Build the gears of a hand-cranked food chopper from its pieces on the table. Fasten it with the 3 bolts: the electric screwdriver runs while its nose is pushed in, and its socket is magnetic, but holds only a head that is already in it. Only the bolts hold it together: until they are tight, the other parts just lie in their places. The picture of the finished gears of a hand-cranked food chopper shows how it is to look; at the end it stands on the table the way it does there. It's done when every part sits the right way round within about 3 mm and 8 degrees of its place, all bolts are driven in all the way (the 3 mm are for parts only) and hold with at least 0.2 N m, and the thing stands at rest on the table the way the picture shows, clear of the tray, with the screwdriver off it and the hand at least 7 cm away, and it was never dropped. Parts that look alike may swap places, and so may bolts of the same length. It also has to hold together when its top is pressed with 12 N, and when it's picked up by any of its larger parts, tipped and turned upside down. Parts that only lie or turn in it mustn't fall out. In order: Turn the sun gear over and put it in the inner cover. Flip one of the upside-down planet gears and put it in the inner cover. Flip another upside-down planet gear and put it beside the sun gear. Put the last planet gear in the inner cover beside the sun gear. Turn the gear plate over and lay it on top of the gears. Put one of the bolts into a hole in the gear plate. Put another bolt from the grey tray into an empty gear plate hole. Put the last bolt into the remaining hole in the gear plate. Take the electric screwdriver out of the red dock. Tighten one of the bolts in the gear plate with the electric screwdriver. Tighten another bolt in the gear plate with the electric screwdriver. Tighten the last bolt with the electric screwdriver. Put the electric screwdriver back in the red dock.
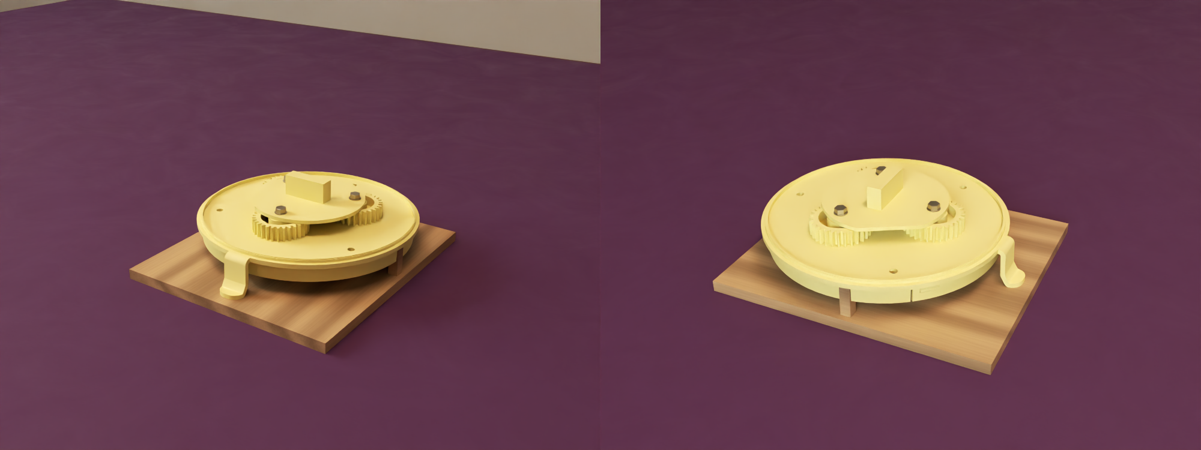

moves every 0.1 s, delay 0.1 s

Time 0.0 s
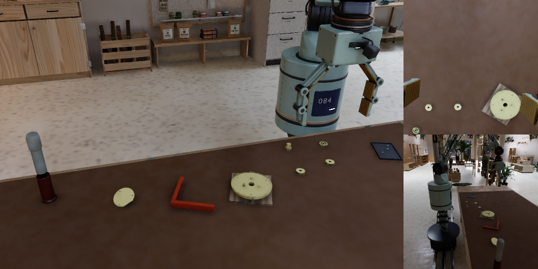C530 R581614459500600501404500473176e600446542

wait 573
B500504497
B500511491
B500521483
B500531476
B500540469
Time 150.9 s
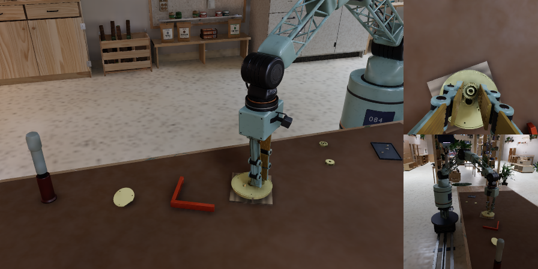C530 R540670473504600500442503418031e610540552

R500502500
hold
R500501500
hold
hold
hold
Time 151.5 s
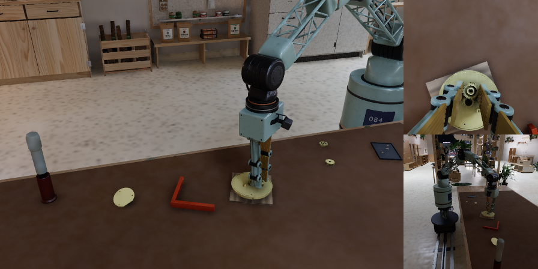C530 R540671473504600500442503418031e610540552

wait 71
R500500500500499499500
hold
R500500500500500499500
hold
R499500499501500499500
hold
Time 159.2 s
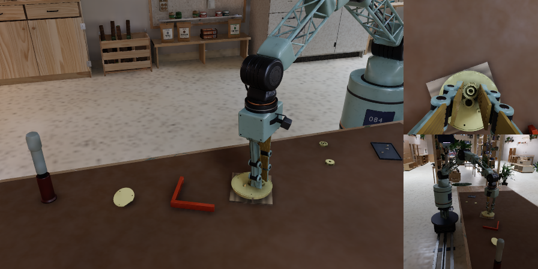C530 R540671473505600500443503418031e609541552

hold
hold
hold
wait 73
R500502500
R500503500
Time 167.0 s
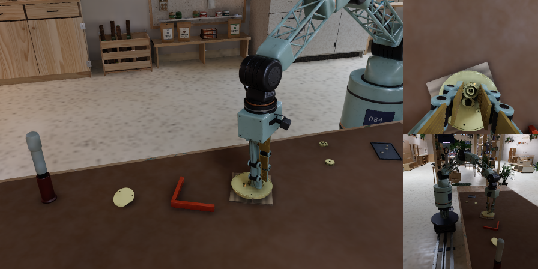C530 R539671472506600501443504418031e609542551

R500503500
R501502500
hold
R500501500501500501500
hold
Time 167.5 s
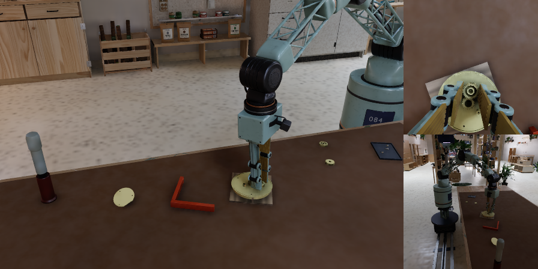C530 R539672472505600501443504418031e609542551

R500501500501500501500
hold
R500501500501500501500
R500500500501500502500
hold
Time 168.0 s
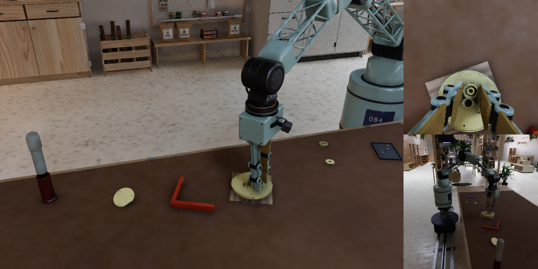C530 R539673472504600503443505418031e610542550

R500500500501500501500
R500500500501500501500
R500501500
R500501500500500500500
R500502500499500499500
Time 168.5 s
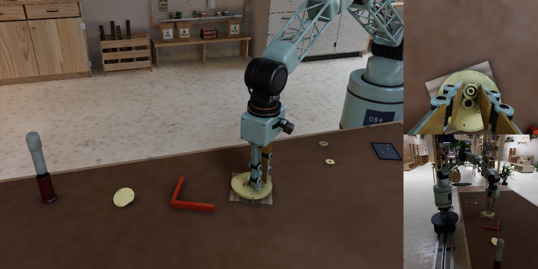C530 R539673472502600504443505418031e611542549

hold
hold
hold
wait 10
R500500500500498500500
R500501500500495500500
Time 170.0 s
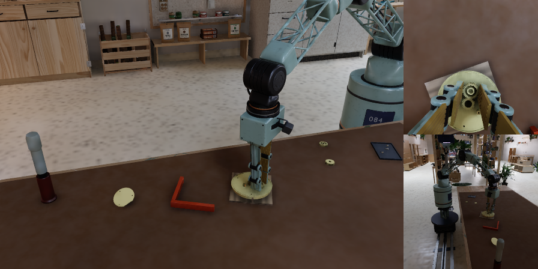C530 R539673472503600503443504418031e610542550

R500501500500495500500
R500501500
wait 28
R500501500500500500514
R500501500500500500507
hold
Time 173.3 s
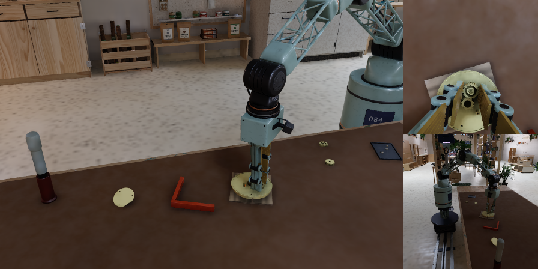C530 R540674473503600503447504415031e610542550

hold
hold
hold
hold
hold
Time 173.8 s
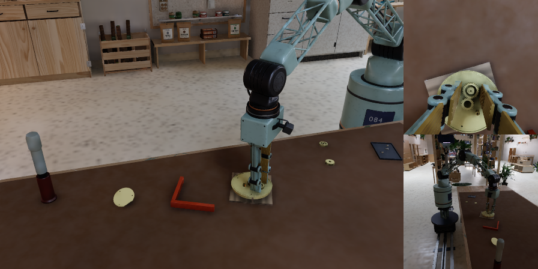C530 R540674473503600503447504415038e610542550

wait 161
R500499500
R500498500
R501494500
R501489501500501499500
R504484503499504498506
R507482506498509495500
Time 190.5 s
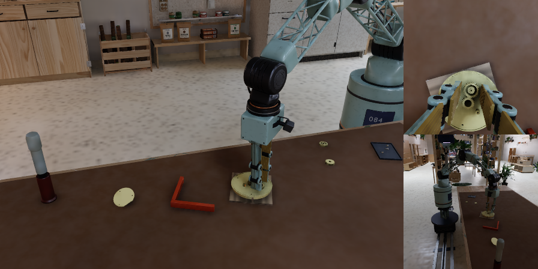C530 R540671473504600503446505416038e611540551

R512483511497516492500
R516488515496523489500
R520492518496527486500
R521494519496528484500
R521496519497528483500
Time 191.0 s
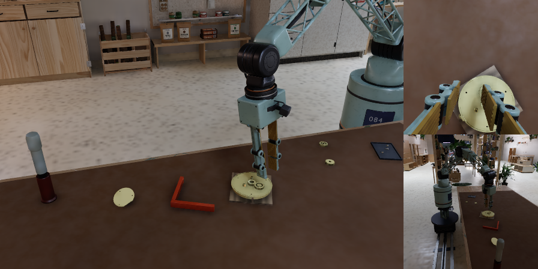C530 R548664479519598493420511441044e609530562

R522496519498529482500
R522497517499529481500
R522497516500528480500
R523496516501527480500
R523497516502527479500
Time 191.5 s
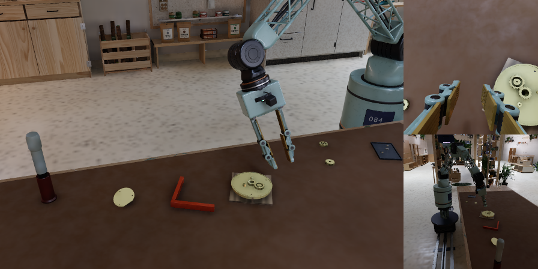C530 R557662487537590477407533482044e605524572

R524497516502527479500
R523499516503526479500
R523499516504525478500
R521501515504525478500
R521500514505525478500
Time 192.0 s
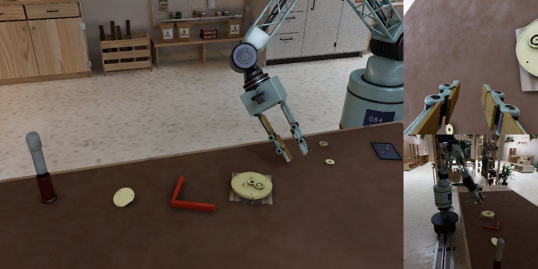C530 R570661496551574457431565531044e601519584

R520500513505524478500
R520501513506523477500
R520503512506523476500
R520503512506523477500
R520504512507523477500
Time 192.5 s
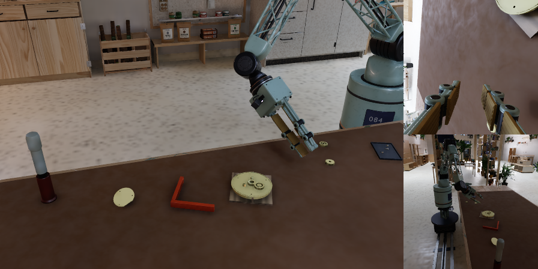C530 R581662503554558439482579559044e598517591

R520504513508522476500
R520504512508521476500
R519504511507521477500
R518505511508521477500
R517507511508520477500
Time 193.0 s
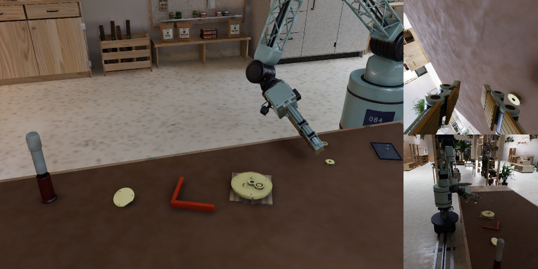C530 R591665510546546424540565564044e596516596

R518507511508520476500
R518507512509520476500
R519508512509520476500
R518510510509519477500
R517513510508518478500
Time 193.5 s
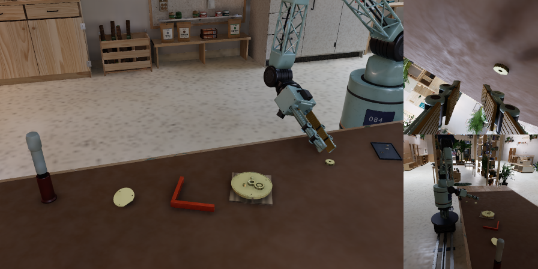C530 R602669516533540415584528546044e595517598

R514514508507515482500
R510516506506511487500
R506514503504506492500
R502511502502502496500
R500507501
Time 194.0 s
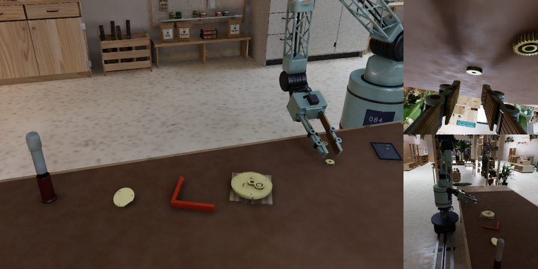C530 R608676520524541412596501527044e592522596

R500504500
hold
hold
hold
hold
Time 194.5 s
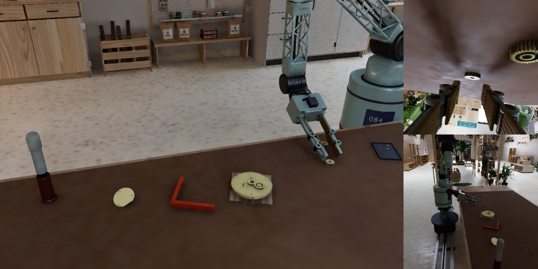C530 R608678520525541412596501527044e591523595

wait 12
R500501500
R500503500
R500505500
R500507500
R500508500
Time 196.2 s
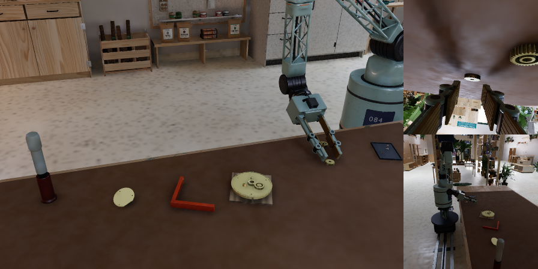C530 R608679520525541412596501528044e590524595

R500507500
R500504500
hold
R500500500500500500486
hold
